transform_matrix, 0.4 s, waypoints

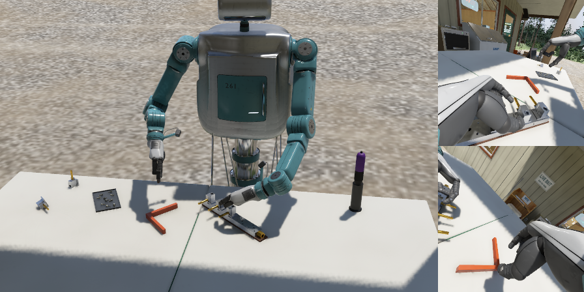R 451 -265 903, 21 4 -98, 96 18 21, 25, tips 15 19 124, 15 74 126, 7 44 74. L 463 -8 830, -51 -61 -60, -77 64 1, 24, tips 15 -20 124, 16 -74 125, 7 -43 74. Base. Camera 2077 272 1841, -89 -17 -43, -18 98 -2
right matrix: -0.184 0.961 0.209 0.451 0.983 0.180 0.040 -0.265 0.001 0.213 -0.977 0.903; gripper: 0.025; thumb: 0.015 0.019 0.124; index: 0.015 0.074 0.126; middle: 0.007 0.044 0.074
left matrix: -0.381 -0.769 -0.513 0.463 -0.468 0.639 -0.610 -0.008 0.797 0.008 -0.604 0.830; gripper: 0.024; thumb: 0.015 -0.020 0.124; index: 0.016 -0.074 0.125; middle: 0.007 -0.043 0.074
base: 0.000 0.000 0.000

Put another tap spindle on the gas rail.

right matrix: -0.084 0.979 0.184 0.445 0.996 0.075 0.057 -0.285 0.042 0.188 -0.981 0.898; gripper: 0.023; thumb: 0.015 0.021 0.124; index: 0.015 0.072 0.125; middle: 0.007 0.044 0.073
left matrix: -0.407 -0.760 -0.506 0.461 -0.456 0.649 -0.609 -0.007 0.792 -0.017 -0.611 0.842; thumb: 0.015 -0.019 0.124; middle: 0.007 -0.044 0.074
